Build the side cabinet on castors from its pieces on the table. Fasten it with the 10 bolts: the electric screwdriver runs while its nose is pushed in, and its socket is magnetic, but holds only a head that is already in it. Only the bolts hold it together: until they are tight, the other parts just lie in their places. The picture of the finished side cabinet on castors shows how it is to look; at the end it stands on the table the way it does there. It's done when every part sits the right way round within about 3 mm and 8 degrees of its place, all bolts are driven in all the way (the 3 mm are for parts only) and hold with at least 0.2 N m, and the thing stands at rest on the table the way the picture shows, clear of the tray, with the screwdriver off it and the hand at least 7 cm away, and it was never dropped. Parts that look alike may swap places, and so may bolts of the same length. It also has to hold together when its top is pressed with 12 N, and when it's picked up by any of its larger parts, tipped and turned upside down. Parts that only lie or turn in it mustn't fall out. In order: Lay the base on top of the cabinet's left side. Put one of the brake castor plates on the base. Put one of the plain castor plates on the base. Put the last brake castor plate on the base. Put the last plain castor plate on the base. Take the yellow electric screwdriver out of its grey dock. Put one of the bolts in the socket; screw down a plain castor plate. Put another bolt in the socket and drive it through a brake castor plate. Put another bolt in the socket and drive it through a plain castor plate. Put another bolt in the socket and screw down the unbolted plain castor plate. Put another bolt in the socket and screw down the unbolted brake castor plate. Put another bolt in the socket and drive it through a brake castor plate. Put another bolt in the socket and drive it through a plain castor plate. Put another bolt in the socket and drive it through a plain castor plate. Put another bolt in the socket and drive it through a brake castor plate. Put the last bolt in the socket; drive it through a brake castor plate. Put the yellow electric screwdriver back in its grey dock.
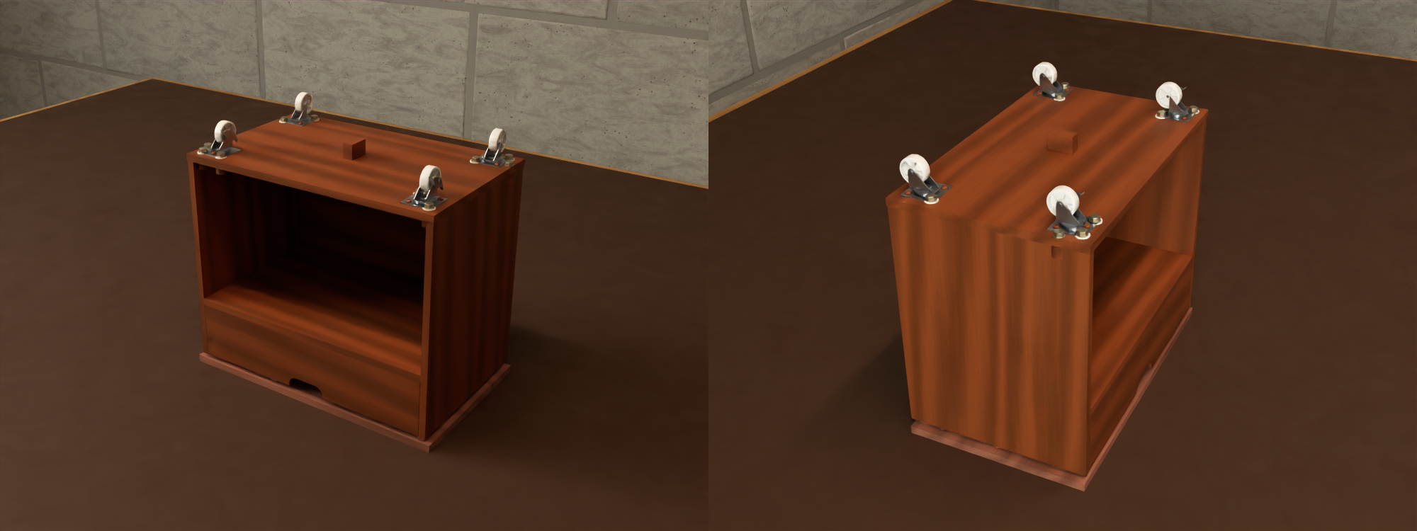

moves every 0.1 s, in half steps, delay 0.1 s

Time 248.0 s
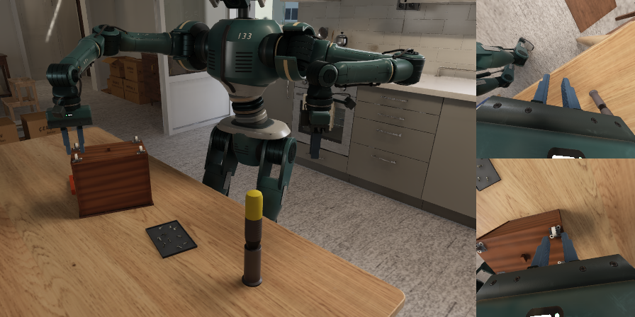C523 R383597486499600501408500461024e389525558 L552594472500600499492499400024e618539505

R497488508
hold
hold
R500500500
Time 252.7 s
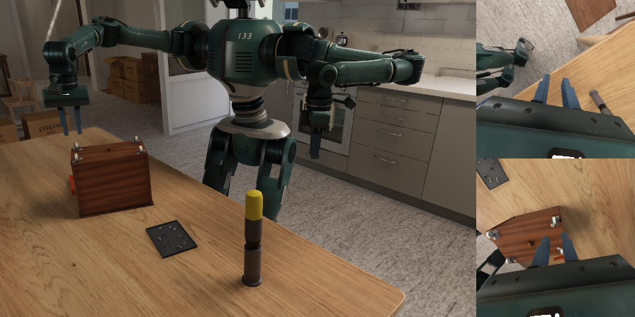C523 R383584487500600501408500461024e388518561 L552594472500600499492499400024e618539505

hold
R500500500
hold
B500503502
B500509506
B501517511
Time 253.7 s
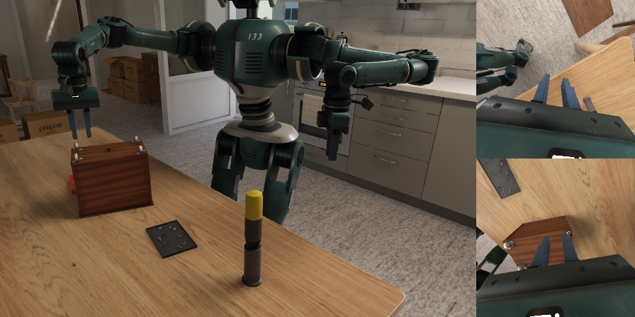C523 R395583476500600501410500457024e397518550 L565594468500600499496499400024e630539505

B501531521
B501527518
B500522515
B500516510
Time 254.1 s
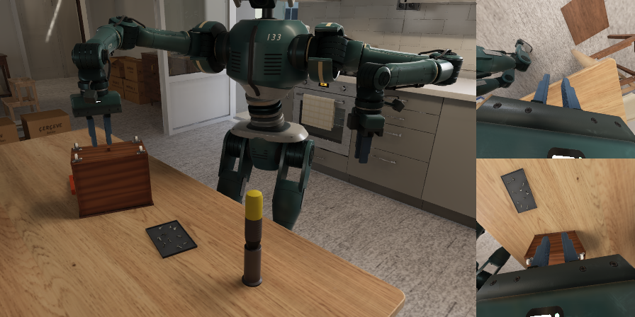C523 R414583462499600501412500452024e411518536 L583594464500600499502499400024e646539505

B500508506
B501504503
B504507505
B508515511
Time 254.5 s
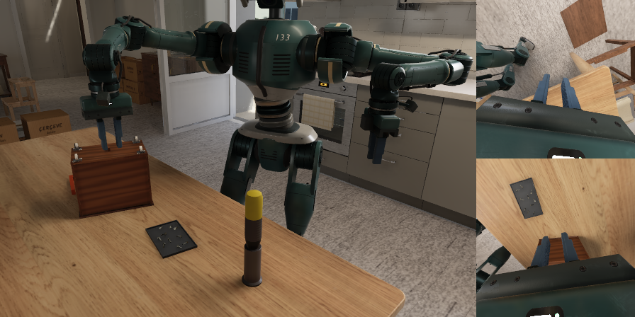C523 R420583457500600501414500450024e416518531 L590594464500600499505499400024e652539506

B511523517
B513528521
B514531522
B514531522
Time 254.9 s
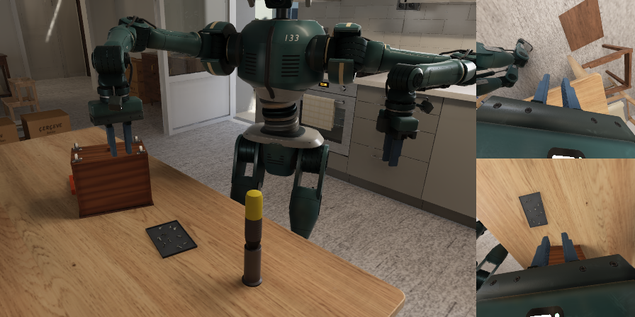C523 R432583444500600501416500446024e424518518 L600594459500600499509499400024e660539504

B513528521
B511524518
B508518513
B504510507
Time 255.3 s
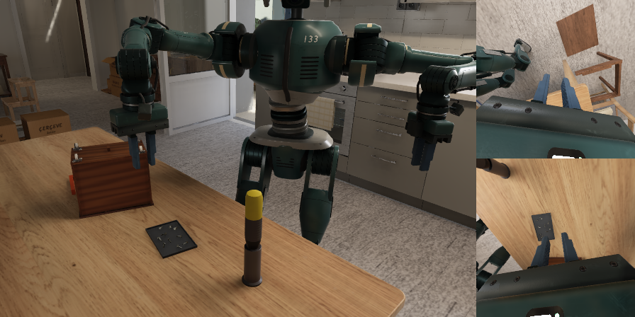C523 R449583428499600501420500441024e436518501 L616594453500600499515499401024e673539502

hold
hold
hold
hold
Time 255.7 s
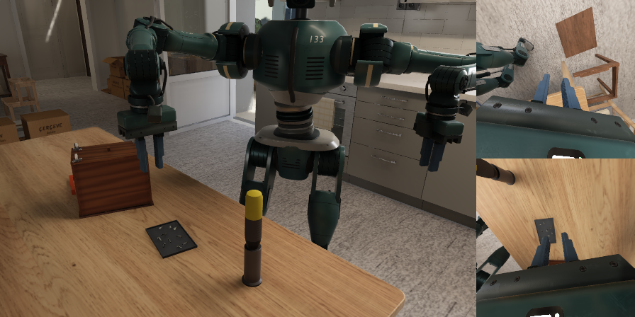C523 R452583425500600501420500440024e439518498 L619594452500600499517499401024e676539501

hold
hold
hold
hold
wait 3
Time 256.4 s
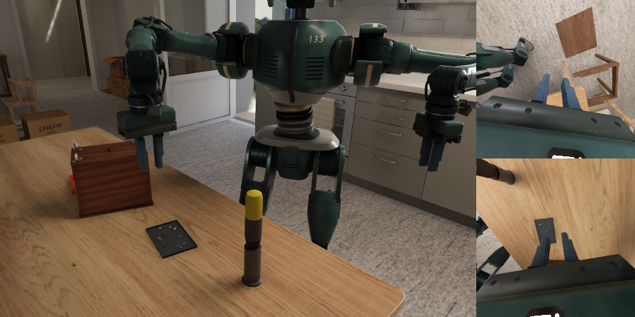C523 R452583425500600501420500440024e439518498 L619594452500600499517499401024e676539501

R503500499500500500538
R516500497
R532500494500502500500
R554504489500506500500
R573506484500508500500
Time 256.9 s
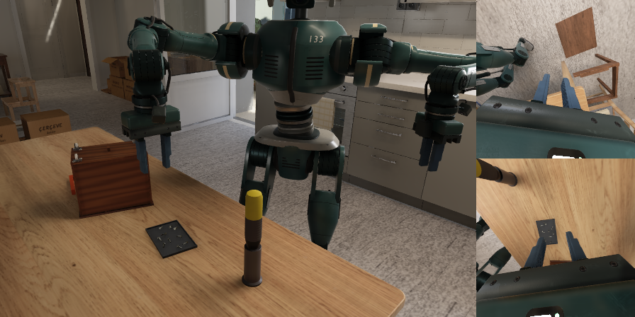C523 R456583424500600501420500440045e440518497 L619594452500600499517499401024e676539501

R586508482500508500500
R590508484500506500500
R590506484500506500500
R590504482500508500500
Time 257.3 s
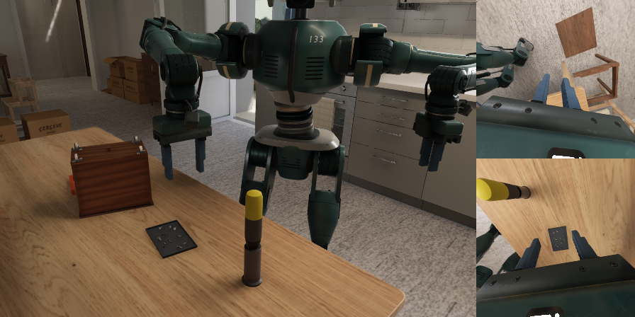C523 R473585421499600501417500445062e448519490 L619594452500600499517499401024e676539501

R593504480500508500500
R593504480500508500500
R586504482499508497500
R575502483499506497500
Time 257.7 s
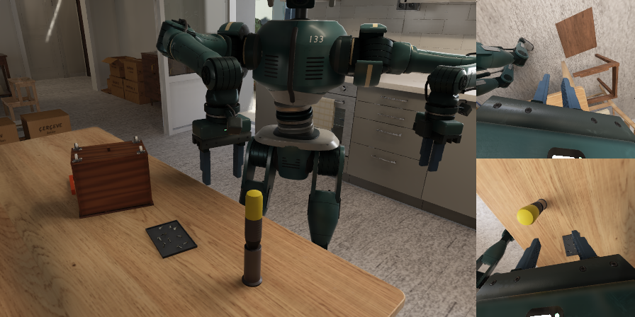C523 R494586416499600501414500450062e462520483 L619594452500600499517499401024e676539501

R554500489500504500500
R536500493
R516502497500502500500
hold
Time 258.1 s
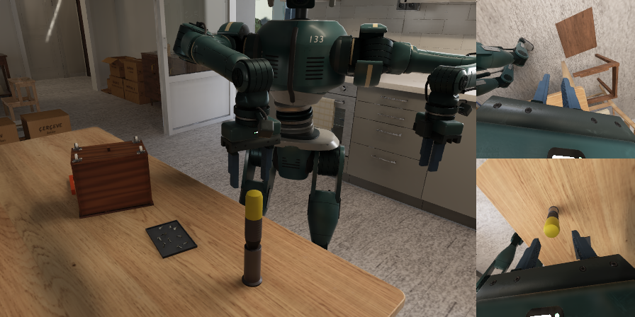C523 R506586414500600501412500453062e472521479 L619594452500600499517499401024e676539501

R500500500
hold
hold
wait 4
R503512499
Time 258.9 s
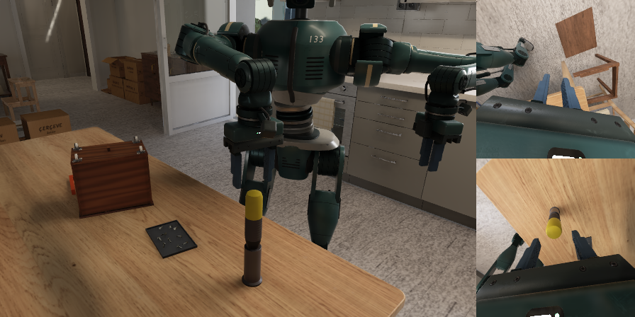C523 R507586414500600501412500453062e472521479 L619594452500600499517499401024e676539501

R505526497
R505542497
R503554499
R502560501
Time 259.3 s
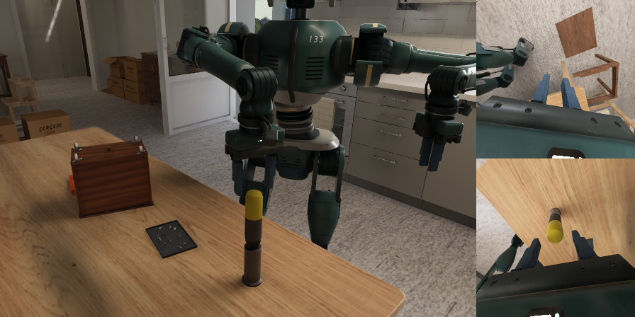C523 R508591413500600501412500453062e473524478 L619594452500600499517499401024e676539501

R500558500e507524498
R502556501 Le500500500
R503554499
R501546498
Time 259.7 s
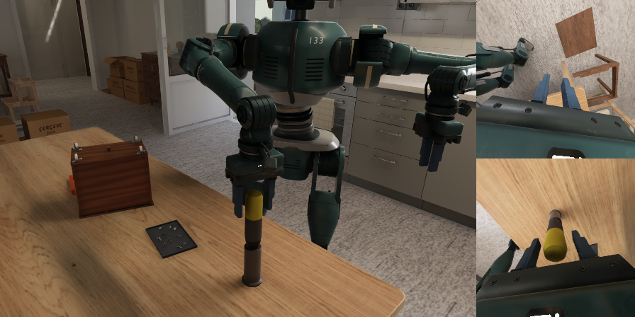C523 R508604413500600501412500453062e475530478 L619594452500600499517499401024e676540501

R498538499
R498520499
hold
R499504502500500500460
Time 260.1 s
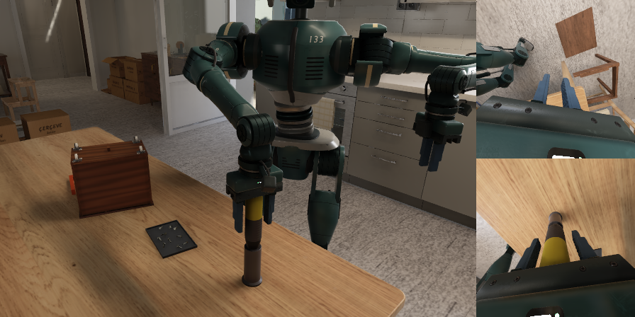C523 R508612413500600501412500453062e476535477 L619594452500600499517499401024e676539501

R499504502500500500460
R500504500500500500460
R500504500500500500460
R499504502500500500460
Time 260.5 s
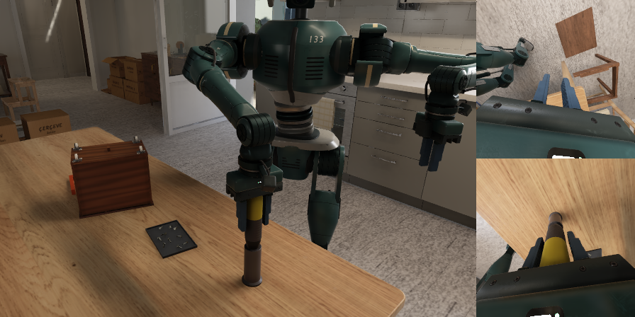C523 R508612413500600501412500453041e476535477 L619594452500600499517499401024e676539501

R499504502
hold
hold
hold
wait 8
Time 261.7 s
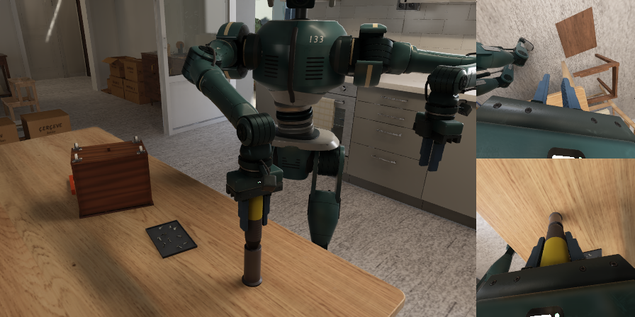C523 R508612413500600500412500453038e476535477 L619594452500600499517499401024e676539501

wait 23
R499496502
R497480501
R497460501
R500442500
R503438499
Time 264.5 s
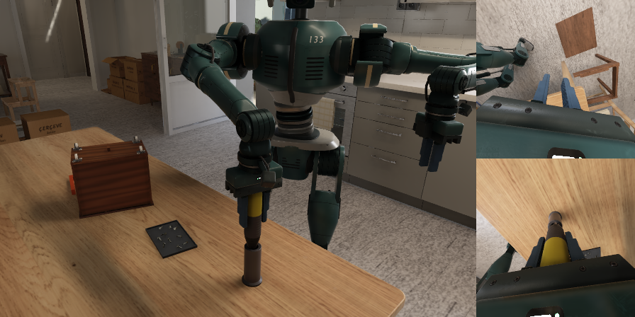C523 R508608413500600501412500453038e475533477 L619594452500600499517499401024e676539501

R504440499
R504442501
R500442500
R497442501
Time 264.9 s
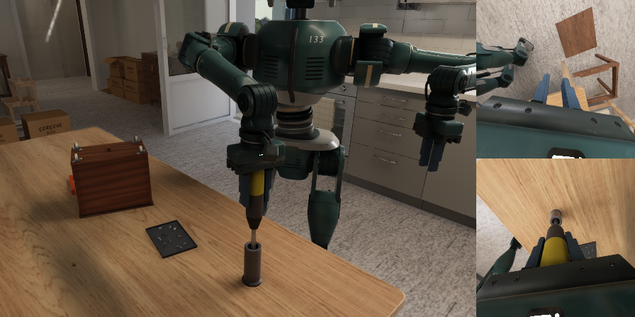C523 R508596413500600500412500453038e474526478 L619594452500600499517499401024e676539501

R497442508
R494448532
R489458566
R487468571
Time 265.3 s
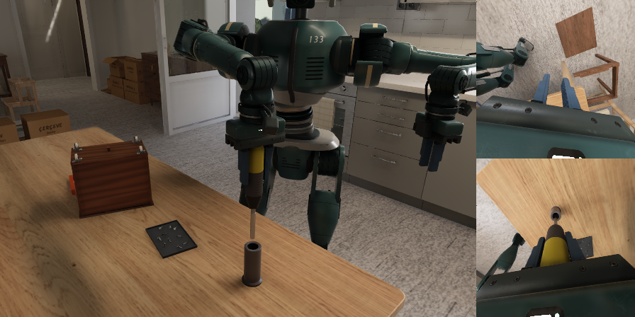C523 R508584416500600500412500453038e470518480 L619594452500600499517499401024e676539501

R490478556
R496488530
R498494512
hold
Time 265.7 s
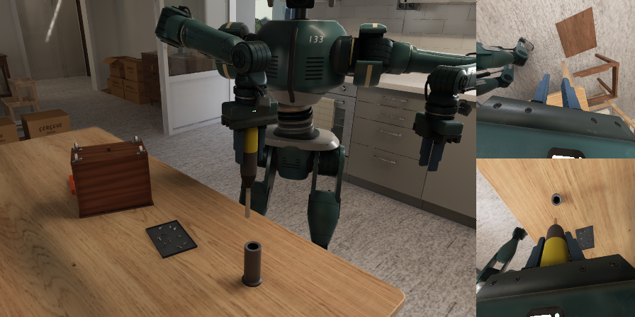C523 R505579428500600500411500453038e459512486 L619594452500600499517499401024e676539501

hold
hold
B500499498
B501496487
R500498500 B501491469
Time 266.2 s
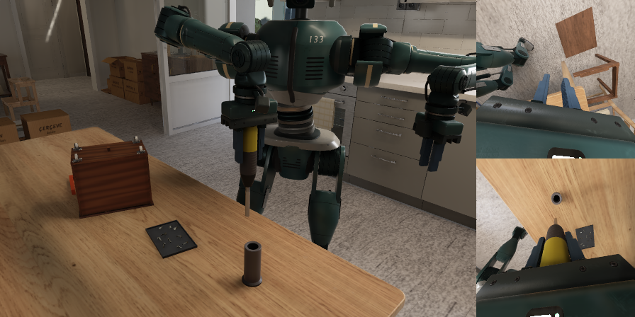C523 R505579428500600500411500454038e459512486 L619594452500600499516499401024e676539501

B502486452
B502483443
B502482441
B502484447
